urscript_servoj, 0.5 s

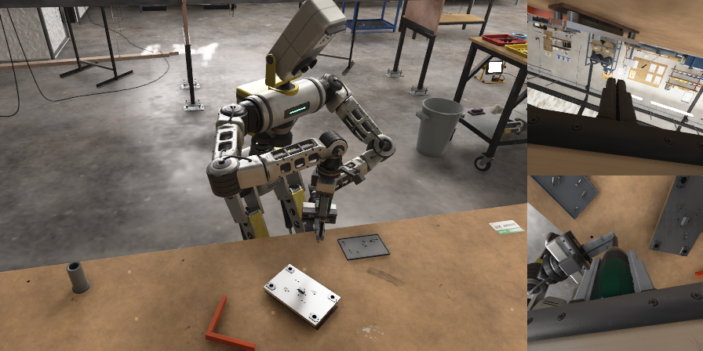R joints 88 44 -78 113 93 -100 37, 400 -159 210, 1 1 -100, 53 -85 0, 35. L joints 58 11 -111 104 -40 -58 -76, 392 -152 89, 70 -70 -12, 71 71 0, 1. Torso joints 374. Base. Camera 944 -883 925, -62 55 -57, 65 76 2
servoj([1.5373, 0.7737, -1.3533, 1.9714, 1.6171, -1.7527, 0.6409]) # right
rq_move(175) # right
servoj([1.0126, 0.1984, -1.9419, 1.8068, -0.6992, -1.0188, -1.3199]) # left
rq_move(252) # left
set_torso([0.374])
set_base([0.000, 0.000, 0.0000])

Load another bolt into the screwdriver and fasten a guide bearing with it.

servoj([1.5426, 0.7735, -1.3488, 1.9695, 1.6281, -1.7610, 0.6417]) # right
rq_move(197) # right
servoj([1.0112, 0.1985, -1.9400, 1.8074, -0.7108, -1.0217, -1.3159]) # left
rq_move(255) # left
set_base([0.000, 0.000, -0.0002])
